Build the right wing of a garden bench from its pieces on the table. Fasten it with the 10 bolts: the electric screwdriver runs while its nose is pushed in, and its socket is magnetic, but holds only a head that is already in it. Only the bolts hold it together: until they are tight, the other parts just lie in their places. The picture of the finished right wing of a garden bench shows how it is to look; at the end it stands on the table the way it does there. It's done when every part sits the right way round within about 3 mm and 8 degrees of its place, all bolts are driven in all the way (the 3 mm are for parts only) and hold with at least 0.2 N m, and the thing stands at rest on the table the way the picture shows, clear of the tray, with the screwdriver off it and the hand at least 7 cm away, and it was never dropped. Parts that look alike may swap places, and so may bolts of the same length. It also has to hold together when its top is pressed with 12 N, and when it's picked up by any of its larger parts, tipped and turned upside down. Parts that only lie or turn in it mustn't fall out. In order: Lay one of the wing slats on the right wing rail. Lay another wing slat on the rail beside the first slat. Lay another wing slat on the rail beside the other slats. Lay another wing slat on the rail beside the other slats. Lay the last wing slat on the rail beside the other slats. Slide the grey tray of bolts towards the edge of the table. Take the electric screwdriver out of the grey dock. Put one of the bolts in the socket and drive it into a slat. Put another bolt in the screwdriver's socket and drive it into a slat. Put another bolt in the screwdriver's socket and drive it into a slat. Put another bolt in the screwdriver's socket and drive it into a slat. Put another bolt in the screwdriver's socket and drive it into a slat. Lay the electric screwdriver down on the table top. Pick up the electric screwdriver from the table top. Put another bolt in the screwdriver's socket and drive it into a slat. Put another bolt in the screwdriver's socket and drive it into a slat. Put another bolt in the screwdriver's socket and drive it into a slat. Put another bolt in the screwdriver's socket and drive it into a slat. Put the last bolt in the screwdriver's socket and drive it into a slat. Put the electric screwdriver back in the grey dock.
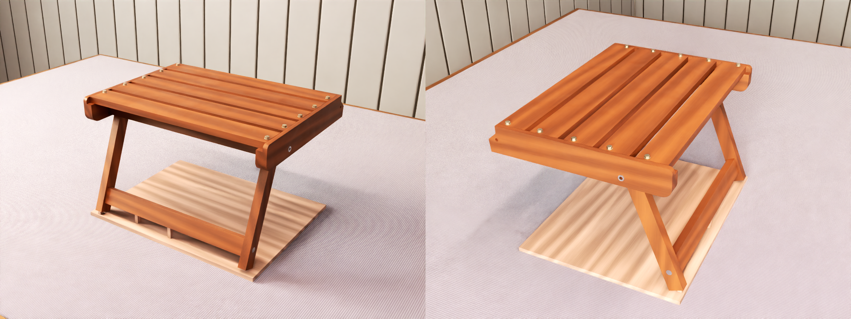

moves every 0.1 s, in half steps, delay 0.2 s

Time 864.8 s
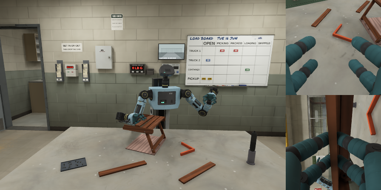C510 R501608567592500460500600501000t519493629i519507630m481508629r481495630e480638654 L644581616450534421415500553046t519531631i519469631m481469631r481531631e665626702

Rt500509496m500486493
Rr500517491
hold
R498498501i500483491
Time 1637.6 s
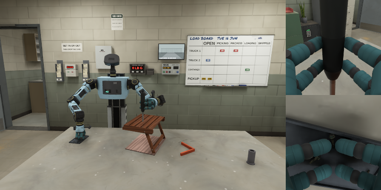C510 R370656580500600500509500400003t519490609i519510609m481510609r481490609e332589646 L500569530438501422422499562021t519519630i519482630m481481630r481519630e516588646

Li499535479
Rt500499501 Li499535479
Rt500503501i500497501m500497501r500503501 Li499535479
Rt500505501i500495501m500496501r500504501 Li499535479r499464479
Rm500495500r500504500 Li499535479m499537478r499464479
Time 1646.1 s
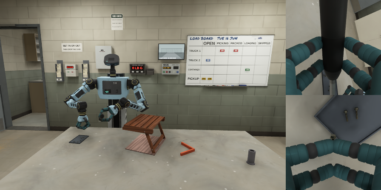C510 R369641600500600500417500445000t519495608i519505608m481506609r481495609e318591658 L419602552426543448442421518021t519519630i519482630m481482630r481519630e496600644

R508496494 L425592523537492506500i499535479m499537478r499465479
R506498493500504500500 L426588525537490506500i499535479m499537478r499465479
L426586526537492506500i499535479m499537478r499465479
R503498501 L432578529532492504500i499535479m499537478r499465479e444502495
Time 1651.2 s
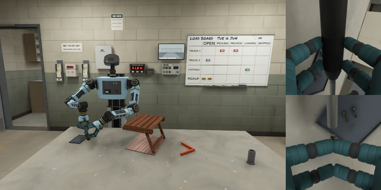C510 R371640598500600501411500455000t519495608i519504608m481505609r481495609e321592656 L389637565427558464449418474021t519519630i519482630m481482630r481519630e475606647

R504498494 Li499536478r499465479
R505498496 Li499536478r499465479
R505498496 Li499536478r499465479
R505498496 Li499536478r499465479
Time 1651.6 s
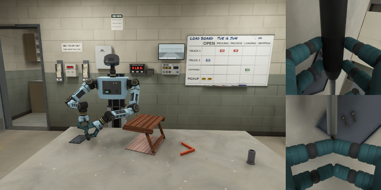C510 R372640596500600501411500455000t519495608i519504608m481505609r481495609e323592655 L389637565427558464449418474021t519519630i519482630m481482630r481519630e475606647

R505498496 Li499536478r499465479
R505498496 Li499536478r499465479
R505498496 Li499536478r499465479
R503498497 Li499536478r499465479
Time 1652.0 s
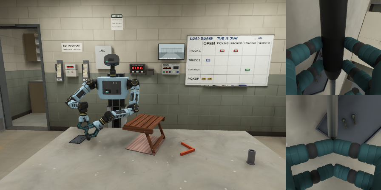C510 R372640596500600501411500455000t519495608i519505608m481505609r481495609e323592654 L389637565427558463449418474021t519519630i519482630m481482630r481519630e475606647

R504498494 Li499536478r499465479
R504496494 Li499536478r499465479
R506496493 Li499536478r499465479
R506496493 Li499536478r499465479
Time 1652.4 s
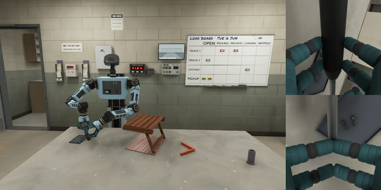C510 R372640595500600501411500455000t519495608i519505608m481505609r481495609e324592654 L389637565427558463448418474021t519519630i519482630m481482630r481519630e475606647

L499498507i499536478r499465479
R505498496 Li499536478r499465479
Li499536478r499465479
Ri500492494 Li499536478r499465479
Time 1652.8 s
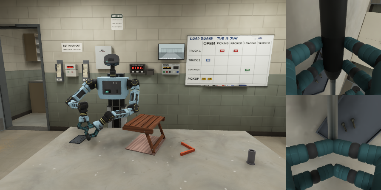C510 R373640594500600501411500455000t519495608i519504608m481505609r481495609e324592653 L389637565427558463449418474021t519519630i519482630m481482630r481519630e475606647

Li499536478r499465479
Li499536478r499465479
Li499536478r499465479
Li499536478r499465479
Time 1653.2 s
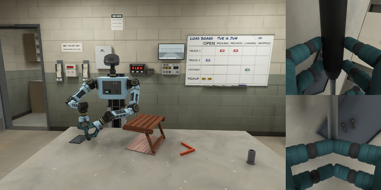C510 R373640594500600500411500455000t519495608i519504608m481505609r481495609e324592653 L389637565427558463449418474021t519519630i519482630m481482630r481519630e475606647

Li499536478r499465479
Li499536478r499465479
Li499536478r499465479
Li499536478r499465479
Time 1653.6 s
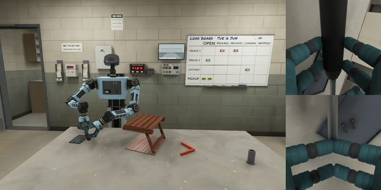C510 R373640594500600500411500455000t519495608i519504608m481505609r481495609e324592653 L389637565427558463449418474021t519519630i519482630m481482630r481519630e475606647

Li499536478r499465479
Li499536478r499465479
Li499536478r499465479
Li499536478r499465479
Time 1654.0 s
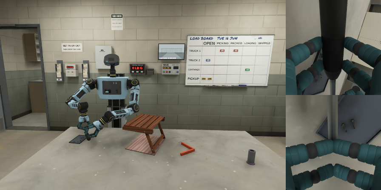C510 R373640594500600500411500455000t519495608i519504608m481505609r481495609e324592653 L389637565427558463449418474021t519519630i519482630m481482630r481519630e475606647

Li499536478r499465479
Li499536478r499465479
Li499536478r499465479
Li499536478r499465479
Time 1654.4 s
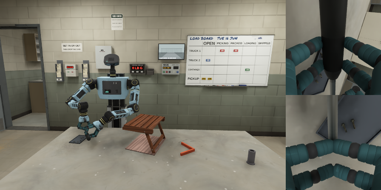C510 R373640594500600500411500455000t519495608i519504608m481505609r481495609e324592653 L389637565427558463449418474021t519519630i519482630m481482630r481519630e475606647

Li499536478r499465479
Li499536478r499465479
Li499536478r499465479
Li499536478r499465479
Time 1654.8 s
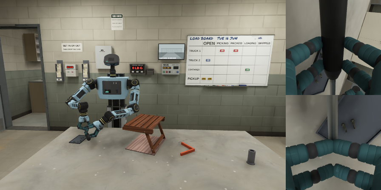C510 R373640594500600500411500455000t519495608i519504608m481505609r481495609e324592653 L389637565427558463449418474021t519519630i519482630m481482630r481519630e475606647

Li499536478r499465479
Li499536478r499465479
Li499536478
Li499536478
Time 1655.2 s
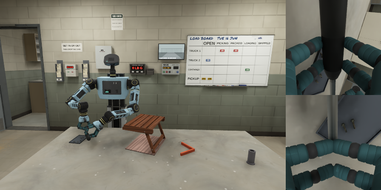C510 R373640594500600500411500455000t519495608i519504608m481505609r481495609e324592653 L389637565427558463449418474021t519519630i519482630m481482630r481519630e475606647

Rt500504497i500494495m500492494r500507494 Li499536478
R501498502t500502499i500498498m500497498r500503498 Li499536478
Rt500499500i500501500m500501500r500499500 Li499536478
R500498504t500497500i500503500m500503500r500497500 Li499536478
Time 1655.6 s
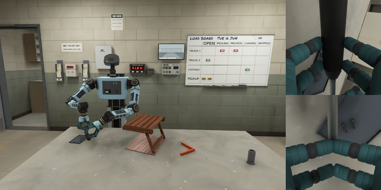C510 R373640594500600500411500455000t519495609i519504608m481506609r481495609e324592653 L389637565427558463448418474021t519519630i519482630m481482630r481519630e475606647

R500498506t500499500i500501500m500501500r500500499 L500498504i499536478
R498498510t500493500i500507501m500505500r500495500 L502496499i499536478
R496498512i500507501m500504500 L506494493i499536478
R491498521t500494500i500507501 L515486483i499536478
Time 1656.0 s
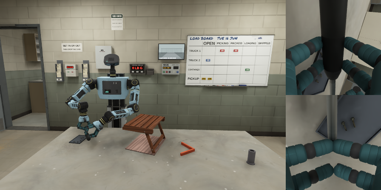C510 R373640595500600500411500455000t519493609i519506608m481508609r481493609e324592654 L389637565427558463448418474021t519519630i519482630m481482630r481519630e475606647

R488498529t500499500i500502500m500501500r500499500 L522480476498502501500i499536478
R485498532500494500500t500501500i500499500 L536466472491502499500i499536478
R487500531500488500500t500503501m500499500r500501500 L552452474484504498500i499536478
R490500522500478500500t500501499i500497498m500497498r500503498 L568436482475506497500i499536478
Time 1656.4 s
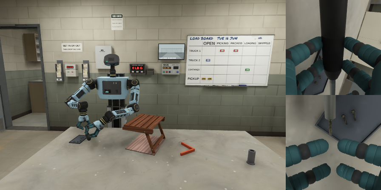C510 R371640599500600500411500454008t519488609i519512609m481511609r481489609e321592657 L392635561427557463448418475021t519519630i519482630m481482630r481519630e476604645

R494502511502468499500t500503497i500495496m500494496r500506496 L582428489468508496500i499536478
R500502500503460501500t500501500i500499500m500499500r500501500 L592422498464510496500i499536478e582500514
R503502492500456500500m500501501r500499501 L595422504459512495500i499536478
R504502488500454500500 L597420503456512494500i499536478
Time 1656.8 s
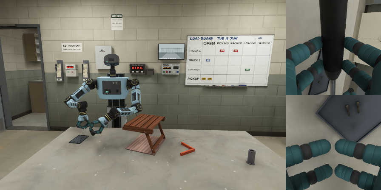C510 R369640601500600501420500440001t519491607i519508607m481508607r481493607e318591658 L405623558426552457446417491021t519519630i519482630m481482630r481519630e487604646

R503502486500454500500 L595422504456512492500i499536478
R503502486500454500500 L596420506458510492500i499536478
R503502486500454500500 L596420506458508492500
R505500485498452501500 L596418507458508492500
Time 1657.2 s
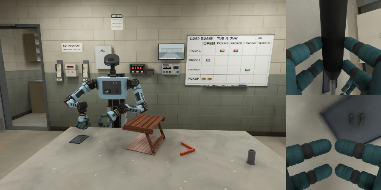C510 R370641598500600501439501420003t519490609i519509609m481510609r481490609e319590656 L421610558425544450442420516021t519519630i519482630m481482630r481519630e501603650

R505502485498452501500 L597418505457506490500
R505500485498452501500 L597418505456506488500e569472525
R503502486500454500500e504486483 L597420503456506488500
R503502486500454500500 L597418503456504488500
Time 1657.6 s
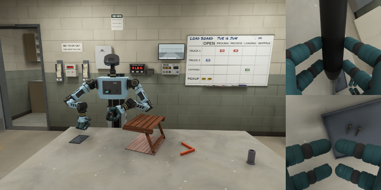C510 R371642595499600500464500407003t519490609i519509609m481510609r481490609e320589654 L438596559426535443438430537021t519519630i519482630m481482630r481519630e513600655

R503500486499454498500 L597418505456502488500r499465480
R503500486499452498500 L596420506456502488500r499465480
R503502486500452500500 L596420506457502485500r499465480
R503502486500452500500 L596424501457500485500r499465480
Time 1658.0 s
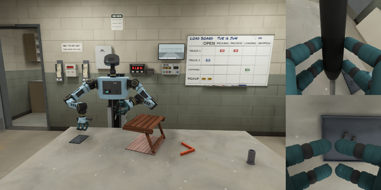C510 R371642593500600500492500400003t519490609i519509609m481510609r481490609e321587651 L455582559427525436435447554021t519519630i519482630m481482630r481519630e523595661

R503502486500454500500 L595430493457498485500r499465480
R503502486500454500500 L590442477459498485500m499536478r499465480
R503502486499454498500 L587456459459496485500r499465480
R502502484499454498500 L579472439459494485500r499465480
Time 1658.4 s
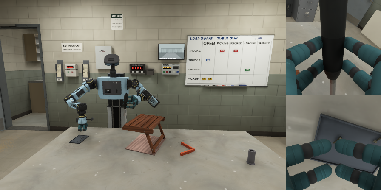C510 R372643590500600501520501402003t519490609i519509609m481510609r481490609e323586649 L471570558429515431431468565021t519519630i519482630m481482630r481519630e527593664

R502502484498452501500 L570488423461494484500r499465480
R500502485498452501500 L559502423466494486500r499465480
R503502486498452501500 L550514434471494488500r499465480
R501502487500454500500 L535524453479494491500r499465480
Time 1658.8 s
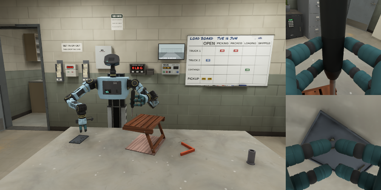C510 R372643587500600500546500411003t519490609i519509609m481510609r481490609e324585647 L484567546431505428427490568021t519519630i519482630m481482630r481519630e522594657

R502502488500454500500 L521528472487496495500r499465480
R501502487500454500500 L508526488r499465480
R503500486499452498500 L503518497497498499500r499465480
R503500486499452498500 L501510502r499465480
